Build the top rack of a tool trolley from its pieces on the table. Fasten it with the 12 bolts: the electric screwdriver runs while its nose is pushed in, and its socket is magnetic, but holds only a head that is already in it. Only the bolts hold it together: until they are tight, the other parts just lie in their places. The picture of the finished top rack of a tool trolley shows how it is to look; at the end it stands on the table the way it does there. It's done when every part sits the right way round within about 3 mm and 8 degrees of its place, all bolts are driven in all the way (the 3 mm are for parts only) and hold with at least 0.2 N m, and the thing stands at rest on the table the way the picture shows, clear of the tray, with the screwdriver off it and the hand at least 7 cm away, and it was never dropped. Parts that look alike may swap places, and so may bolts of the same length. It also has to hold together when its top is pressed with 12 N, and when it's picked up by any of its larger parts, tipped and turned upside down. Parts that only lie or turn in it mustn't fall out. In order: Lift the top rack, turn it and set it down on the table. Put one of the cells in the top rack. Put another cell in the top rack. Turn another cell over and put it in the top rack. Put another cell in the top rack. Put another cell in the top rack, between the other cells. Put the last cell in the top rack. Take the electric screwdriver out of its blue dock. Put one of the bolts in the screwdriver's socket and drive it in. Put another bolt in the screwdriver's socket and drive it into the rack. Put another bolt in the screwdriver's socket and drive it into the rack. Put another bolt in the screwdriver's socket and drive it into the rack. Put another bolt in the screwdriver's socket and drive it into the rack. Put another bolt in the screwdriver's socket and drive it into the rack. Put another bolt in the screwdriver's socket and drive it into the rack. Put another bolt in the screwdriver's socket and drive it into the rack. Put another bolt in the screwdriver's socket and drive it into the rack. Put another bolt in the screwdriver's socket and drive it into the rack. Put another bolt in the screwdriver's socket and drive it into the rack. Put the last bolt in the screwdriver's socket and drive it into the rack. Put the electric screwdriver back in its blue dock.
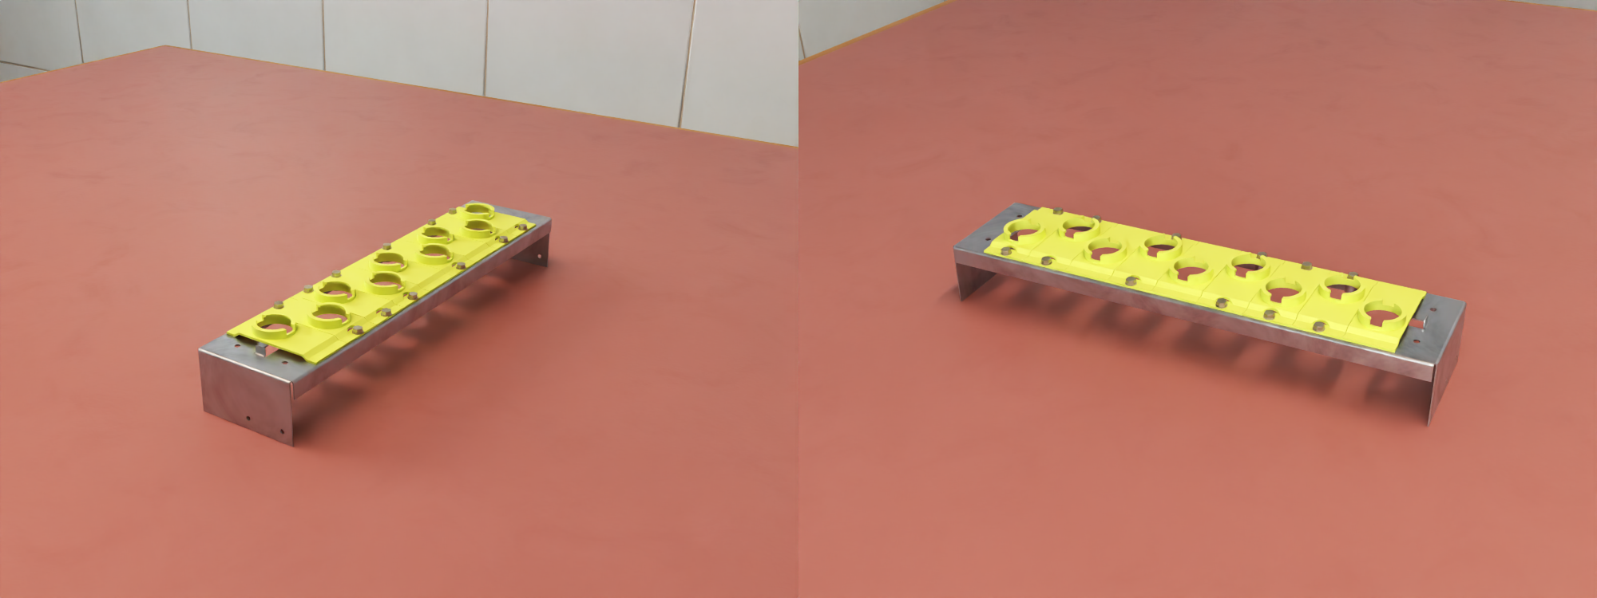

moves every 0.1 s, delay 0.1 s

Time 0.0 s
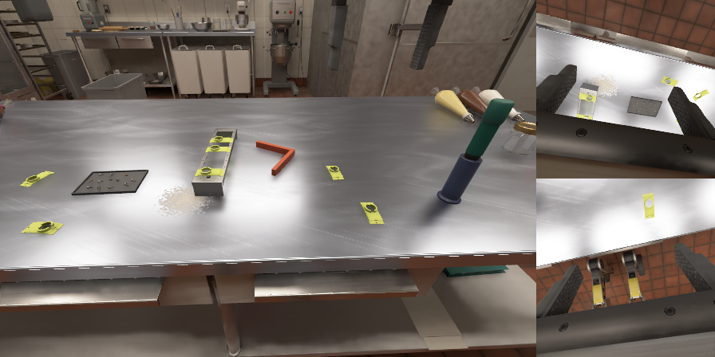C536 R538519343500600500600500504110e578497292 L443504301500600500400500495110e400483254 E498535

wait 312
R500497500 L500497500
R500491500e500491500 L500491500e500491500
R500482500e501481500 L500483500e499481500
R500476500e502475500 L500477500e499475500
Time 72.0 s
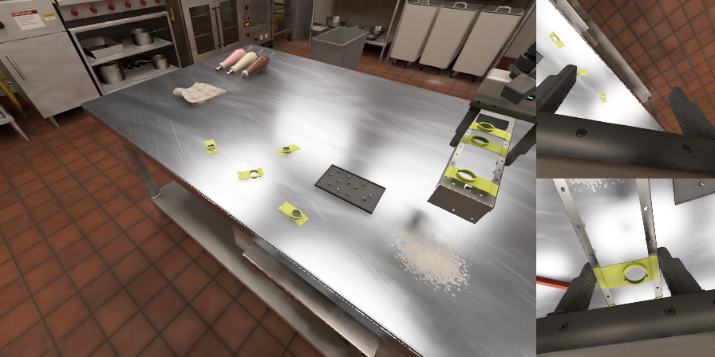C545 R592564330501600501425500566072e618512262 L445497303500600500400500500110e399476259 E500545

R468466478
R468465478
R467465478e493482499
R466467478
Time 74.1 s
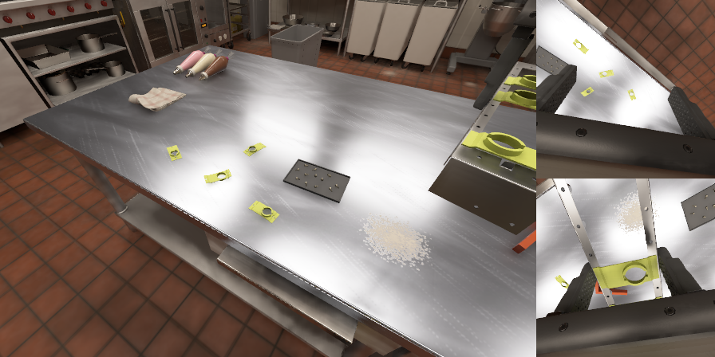C546 R572536306500600500432500573072e618504260 L454499311500600500401500510110e404478265 E500545

R509499492500503500500 L510500505500503500500 B500500428
R507499494500502500500 L507500504501502500500 B500500426
R504499496 L505500502501502500500 B500500425
R502500498499501500500 B500500427
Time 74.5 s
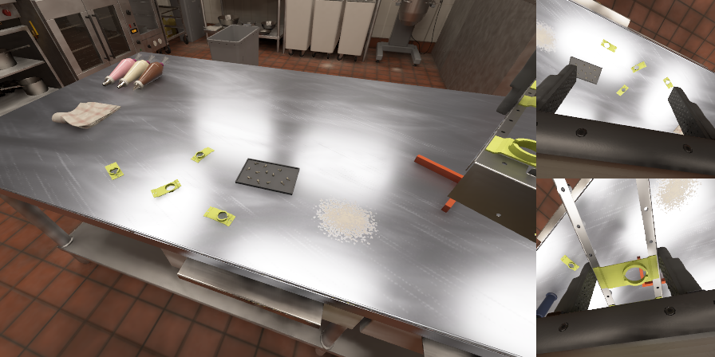C545 R582537303500600501437500578072e626508252 L465500316500600500402500518110e414477275 E500545

R499500500 L499500499500500500500 B500500432
R495499503500499499500 L495500498500498500500 B500500439
R492499506500497499500 L492500497500497500500e495499494 B500500447
R490499508500497500500 L489500495500497500500 B500500457
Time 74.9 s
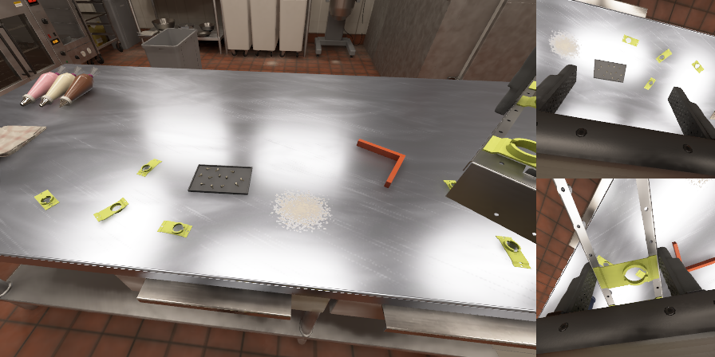C545 R576534302501600500435501576072e621504252 L458497312500600500401500515110e409475270 E500545

R489500509500496500500 L488500494500497500500 B500500467
R487499510500496500500 L486500493500496500500 B500500479
R484499512500495500500e490489511 L485500492500495500500 B500500491
R484499512501495500500 L484500491500495499500
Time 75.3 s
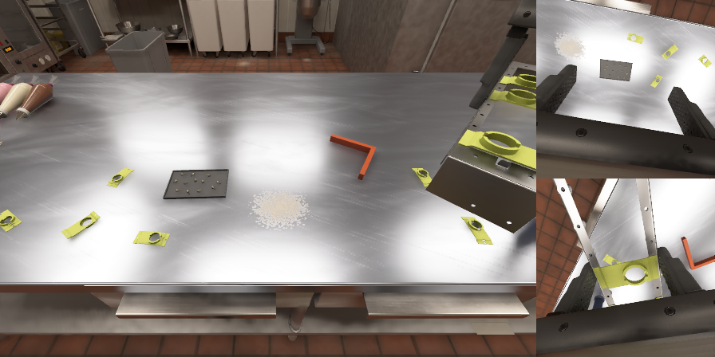C545 R567534311500600500428501569072e616500262 L449497309500600500400500505110e403475265 E500545

R487499509501496500500 L487500493500496499500
R492500505 L493500495500497500500e496500493
R497500503 L497500498
R499499501500499500500 L499499499
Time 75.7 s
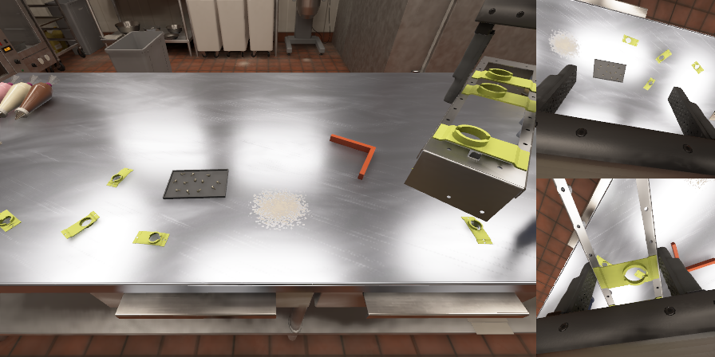C545 R562537313501600500425500566072e613501265 L444500305500600501400500499110e399479260 E500545

hold
L500500500
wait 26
R500499500
R500495500
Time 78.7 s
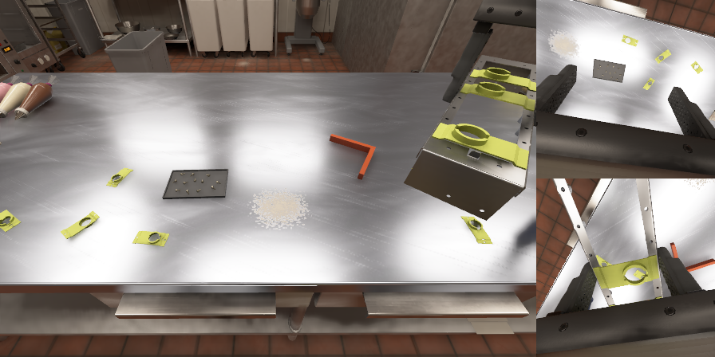C545 R562537313501600500424500565072e612501265 L444500305500600501400500500110e398479259 E500545

R500491500
R498490501500496500500
R496492501500491500500
R492501503500484500500
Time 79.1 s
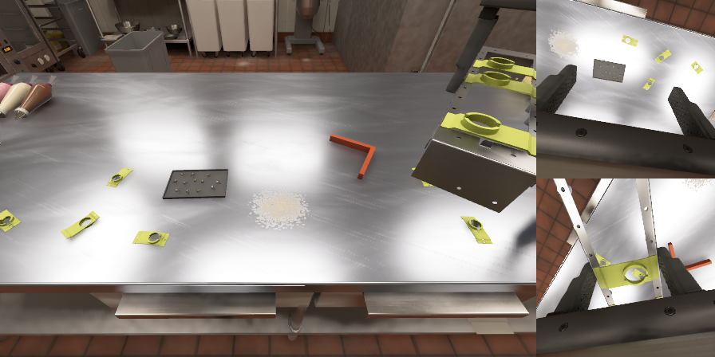C545 R561533313501600500421500562072e611500266 L444500305500600501400500500110e398479259 E500545

R488512505500477500500
R485524506500469500500
R483533506500463500500
R482538507500461500500e495511515
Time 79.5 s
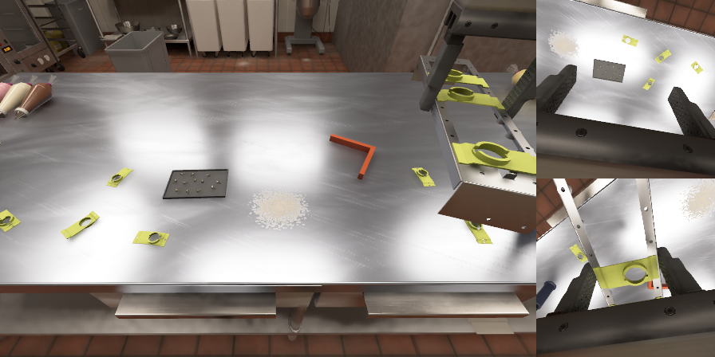C545 R555541315501600500403501525072e610501270 L444500305500600501400500500110e399479259 E500545

R481539507500461500500
R481538506500461501500
R481538507500461501500
R481538507500461500500e490513518
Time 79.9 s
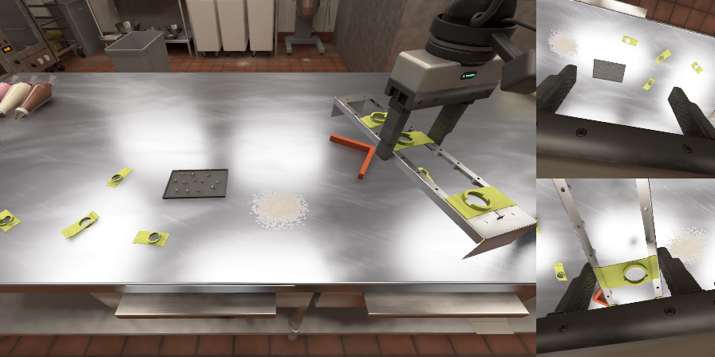C545 R547558318500600500406500465072e607507277 L444500305500600501400500500110e399479259 E500545

R481538507500460500500
R481538507500460500500
R481538508500461500500
R482538507500462500500e485515517
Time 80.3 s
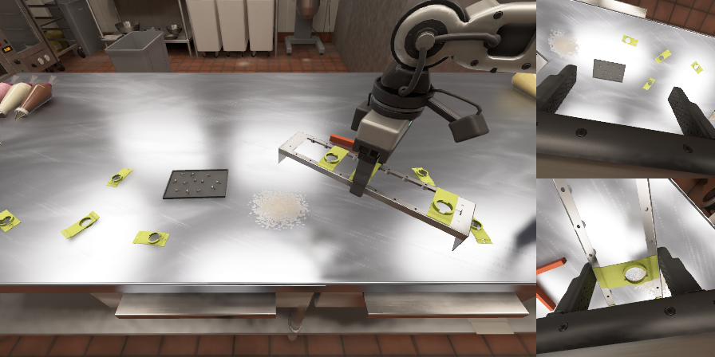C545 R537578322501600500450500413072e600516288 L444500305500600501400500500110e399479259 E500545

R483537506500464501500
R486535506500470501500
R490531504500478500500
R494526502500487500500
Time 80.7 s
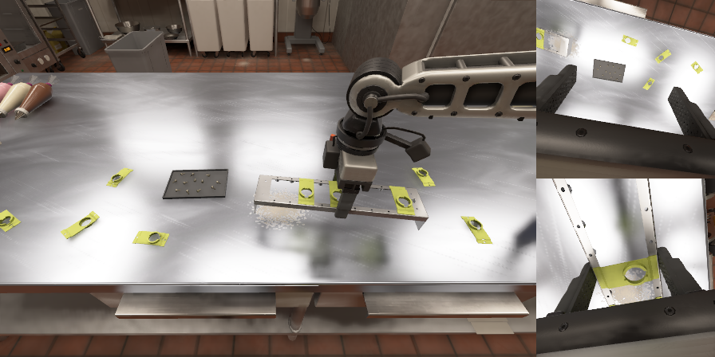C545 R531592324500600500491500400072e595522293 L444500305500600501400500500110e399479259 E500545

R497522501501493500500
R499518500
R500513500
R500509500
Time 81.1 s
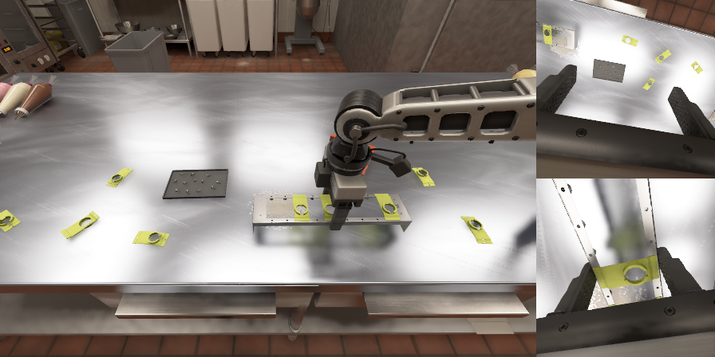C545 R530602325500600501501501400072e593528295 L444500305500600501400500500110e399479259 E500545

R500506500
R500503500
hold
R500502500500500500500
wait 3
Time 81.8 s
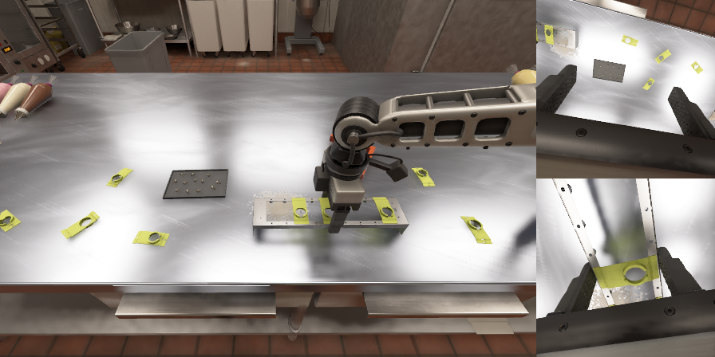C545 R530604325500600500501500400072e593529295 L444500305500600501400500500110e399479260 E500545

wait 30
R500502500500500500519
hold
hold
hold
